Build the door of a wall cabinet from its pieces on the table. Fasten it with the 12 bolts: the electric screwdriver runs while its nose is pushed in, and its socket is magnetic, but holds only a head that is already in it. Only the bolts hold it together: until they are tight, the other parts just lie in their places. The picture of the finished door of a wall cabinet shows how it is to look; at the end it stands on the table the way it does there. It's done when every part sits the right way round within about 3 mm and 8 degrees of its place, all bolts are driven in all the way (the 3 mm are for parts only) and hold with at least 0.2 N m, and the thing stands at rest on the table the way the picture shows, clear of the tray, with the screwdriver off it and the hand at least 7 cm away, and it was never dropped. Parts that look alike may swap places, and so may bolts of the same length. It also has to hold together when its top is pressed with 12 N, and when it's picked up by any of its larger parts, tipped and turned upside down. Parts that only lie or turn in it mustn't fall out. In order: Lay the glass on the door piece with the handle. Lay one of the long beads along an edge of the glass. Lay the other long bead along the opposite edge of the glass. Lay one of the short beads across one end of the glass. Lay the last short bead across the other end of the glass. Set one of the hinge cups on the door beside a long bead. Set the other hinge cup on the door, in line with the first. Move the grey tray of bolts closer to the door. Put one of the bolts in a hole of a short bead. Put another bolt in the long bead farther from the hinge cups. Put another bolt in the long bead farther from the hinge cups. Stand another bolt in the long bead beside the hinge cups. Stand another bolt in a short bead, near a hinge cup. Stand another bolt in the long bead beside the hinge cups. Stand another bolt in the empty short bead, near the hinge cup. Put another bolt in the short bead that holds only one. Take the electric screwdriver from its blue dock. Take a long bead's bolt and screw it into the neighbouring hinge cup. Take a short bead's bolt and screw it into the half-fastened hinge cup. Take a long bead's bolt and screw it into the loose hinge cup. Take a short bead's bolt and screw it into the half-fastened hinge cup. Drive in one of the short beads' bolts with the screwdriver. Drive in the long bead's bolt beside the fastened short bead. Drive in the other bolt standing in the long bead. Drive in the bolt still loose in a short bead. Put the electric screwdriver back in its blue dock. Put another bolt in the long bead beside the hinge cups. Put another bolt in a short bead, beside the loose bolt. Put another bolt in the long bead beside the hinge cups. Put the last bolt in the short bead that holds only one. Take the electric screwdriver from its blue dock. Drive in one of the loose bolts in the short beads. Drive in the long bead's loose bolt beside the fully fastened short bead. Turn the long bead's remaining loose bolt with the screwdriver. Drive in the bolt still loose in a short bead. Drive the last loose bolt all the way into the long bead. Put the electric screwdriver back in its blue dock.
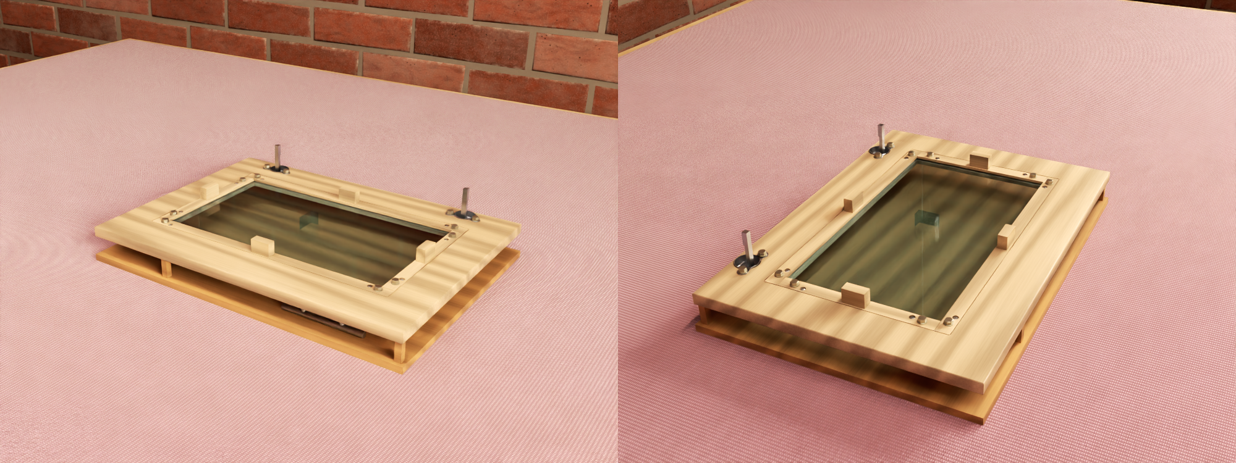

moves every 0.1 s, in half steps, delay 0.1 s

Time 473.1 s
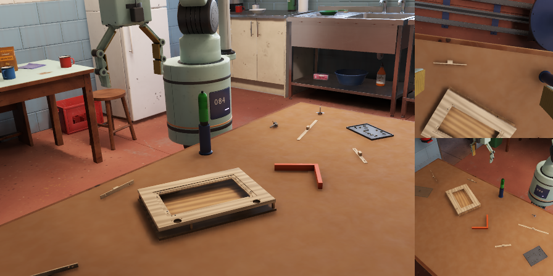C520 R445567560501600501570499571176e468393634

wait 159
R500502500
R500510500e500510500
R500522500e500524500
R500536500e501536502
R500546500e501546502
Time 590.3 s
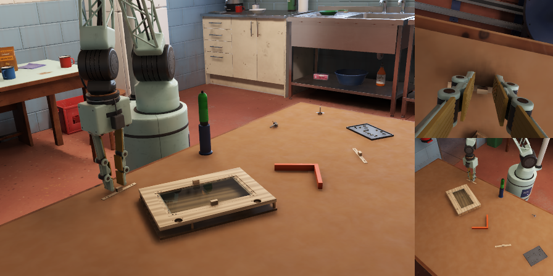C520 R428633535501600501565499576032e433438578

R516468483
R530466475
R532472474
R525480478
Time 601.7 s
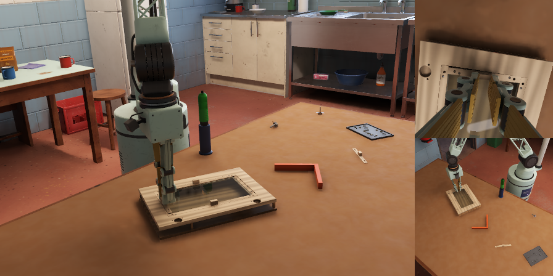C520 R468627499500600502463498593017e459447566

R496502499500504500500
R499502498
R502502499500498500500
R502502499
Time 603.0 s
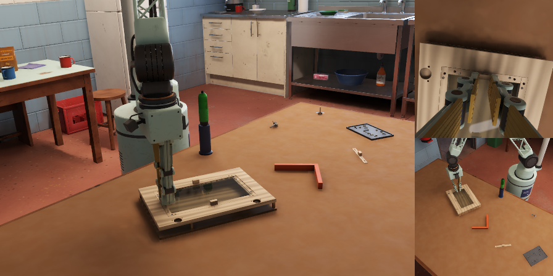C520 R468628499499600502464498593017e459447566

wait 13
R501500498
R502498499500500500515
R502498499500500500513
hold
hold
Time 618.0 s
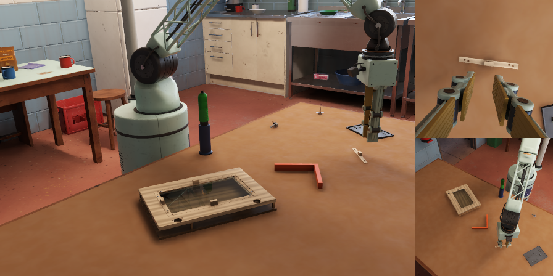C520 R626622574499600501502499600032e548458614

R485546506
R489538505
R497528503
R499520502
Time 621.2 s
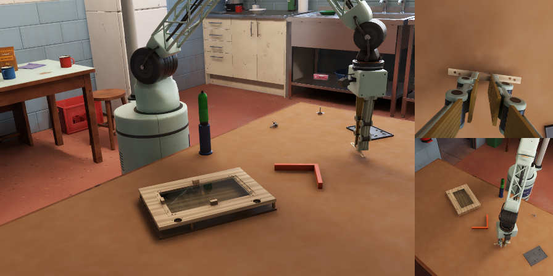C520 R618628573500600500500500600017e546457612

R418484455501492502500
R416486454501492502500
R418492453499490502500
R419494453499490504500
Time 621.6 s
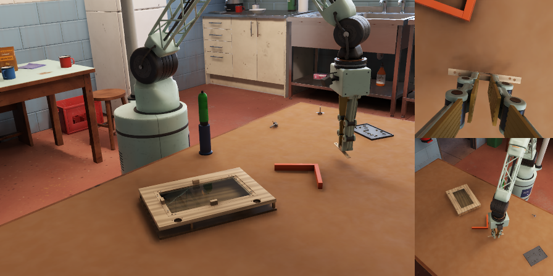C520 R599625562501600502493498600017e532450605

R419494453499492504500
R419494453499492504500
R421494457499490502500
R422492454499490502500
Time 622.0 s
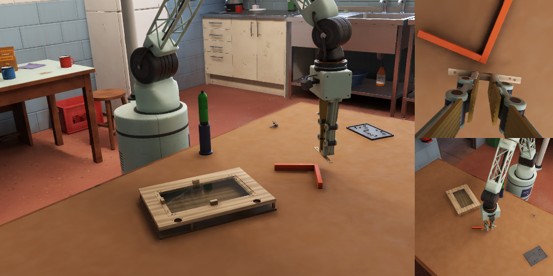C520 R584623553501600502487498599017e525447600

R419490451499492502500
R418488449499492504500
R418488449499490504500
R420490448499490504500
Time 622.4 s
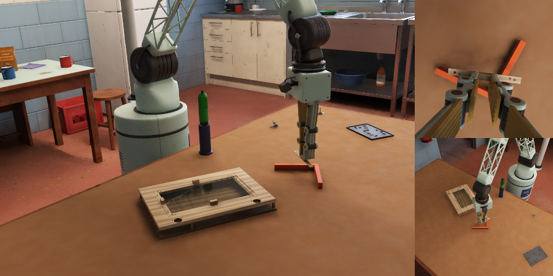C520 R566621543501600502480498598017e514444595

R418490449499492502500
R421490450497492503500
R421490452497490503500
R422490454499490504500
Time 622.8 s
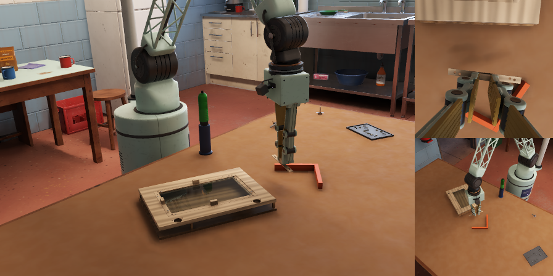C520 R549619532501600502473498596017e503442590

R420492455499492504500
R427496459499492502500
R436502467499492502500
R456506479
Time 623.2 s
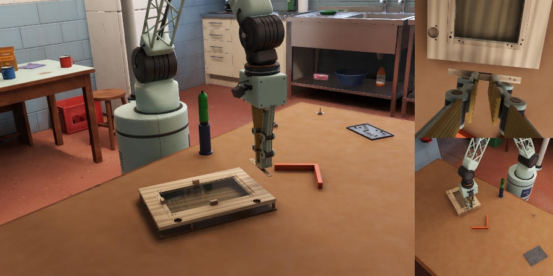C520 R531617522501600502466498594017e491441584

R480508489
R494506495
hold
hold
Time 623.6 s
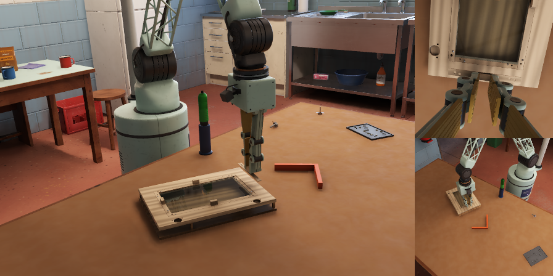C520 R526618520500600502465498594017e491441583

R500500500498498501500
hold
hold
hold
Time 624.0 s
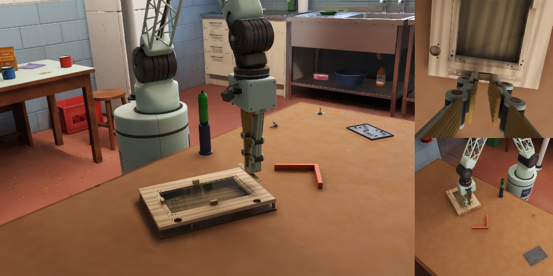C520 R526618520499600501464499593017e491441584

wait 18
R496504499498500499500
R489508497495502497500
R484512494493502496500
R482516495491500496500
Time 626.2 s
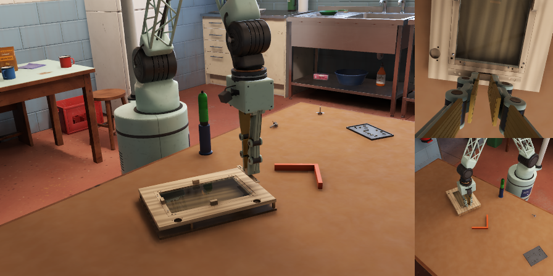C520 R525620520501600499465501594017e490441584

R484518494491500496500
R489518497493500498500
R493518498496500499500
R498518501
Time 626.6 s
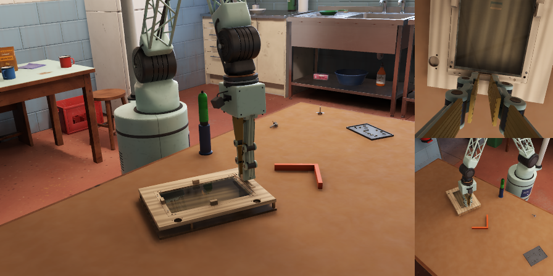C520 R522624519503600494465507593017e489441583

R501514502
R500510500
R498506501
R499504502
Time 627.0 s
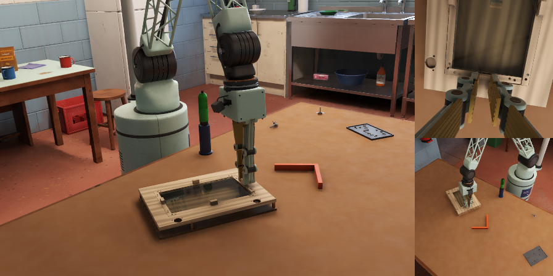C520 R521626519503600493465507593017e490442581

R497504505500502500500
R497502505500504500500
R499500502500506500500
R501500502
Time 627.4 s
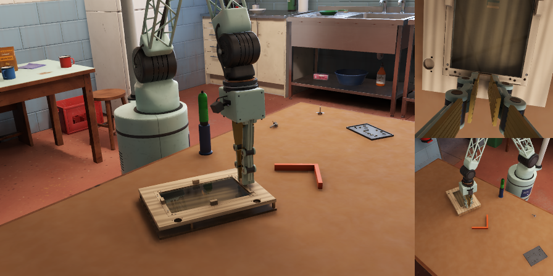C520 R521627519503600493467507594017e490442581

R502500501502504501500
R502502501504504501500
R502504499507502502500
R502504499509500502500
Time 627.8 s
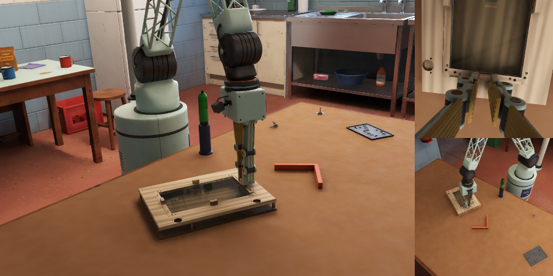C520 R521627519501600496469504595017e490443580

R502504499509500502500
R500502500509500502500
R500504500
R500504500502498501500
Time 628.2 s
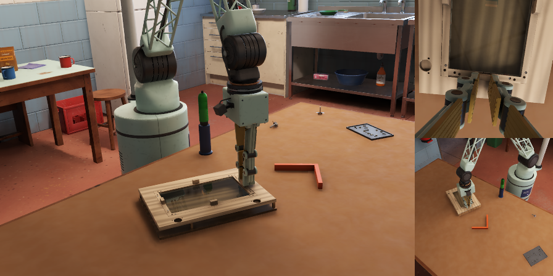C520 R522627519500600502468498595017e491445578

hold
R502504501502496499500
R503504503502494499500
R503502503500492500500
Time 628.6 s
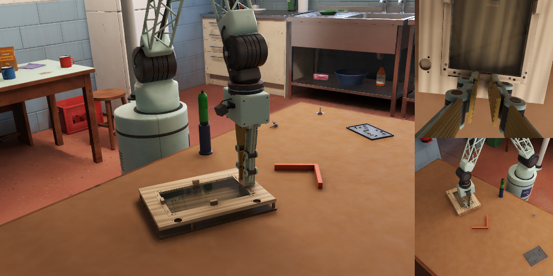C520 R522627519499600502465498594017e491445577

R502504501500496500500
R500504500499502498500
R499504498499504498500
hold
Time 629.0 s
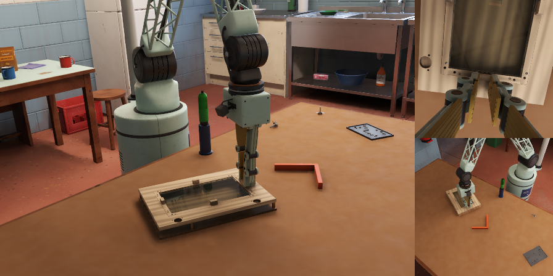C520 R522628519500600502465498594017e492445577

hold
hold
hold
hold
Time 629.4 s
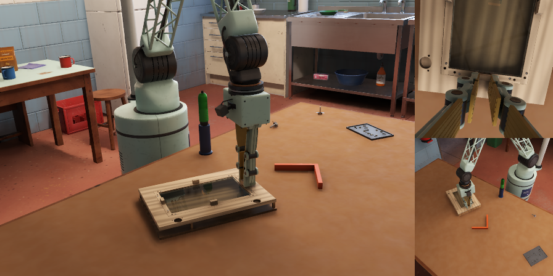C520 R522628519499600502465498594017e492445577

hold
hold
hold
hold
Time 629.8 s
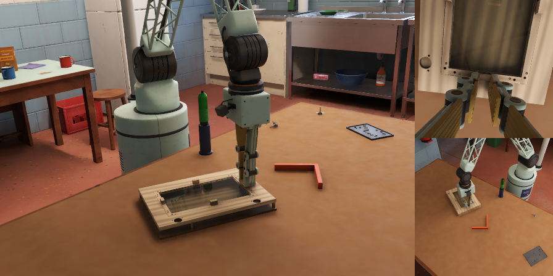C520 R522628519499600502465498594017e492445577

hold
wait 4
R499500498
R499498498500500500514
R500498500500500500513
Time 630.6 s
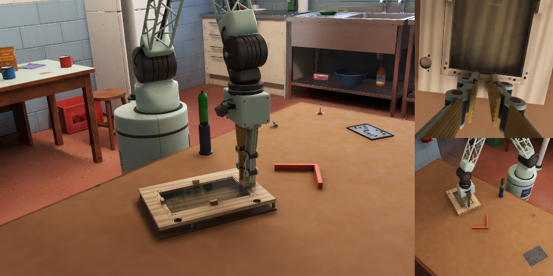C520 R522628519499600502465498594017e492445577

hold
R500500500
R500498500
R502494499
R504488499
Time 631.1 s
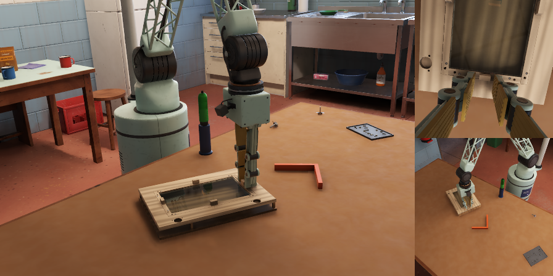C520 R522627519499600502465498594031e491445578

R506478500
R509472502
R507478504
R505488503
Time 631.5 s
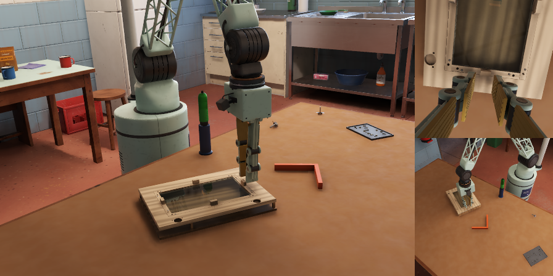C520 R523622519499600501465499594030e491443581

hold
hold
hold
hold
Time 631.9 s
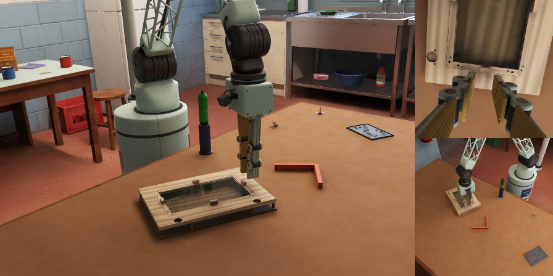C520 R524621519499600501465498594030e491442581

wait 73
R500498500
R500492500
R501484504500500500510
R506476515500504500500
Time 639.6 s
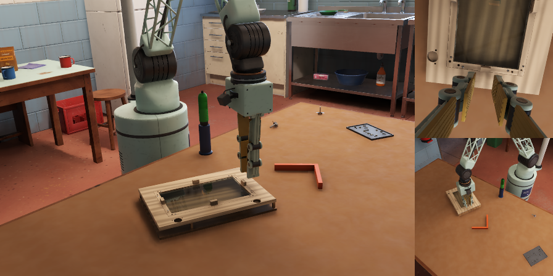C520 R524620519499600501465498594030e490442582

R515470529500508500500
R528474552500514500500
R542484571500520500500
R551494581500522500500
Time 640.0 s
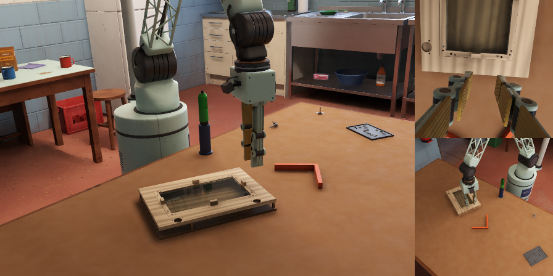C520 R530615530500600500475499597040e492437592

R554498584502524499500
R551500583504524499500
R550502585504524499500
R551500587504524499500
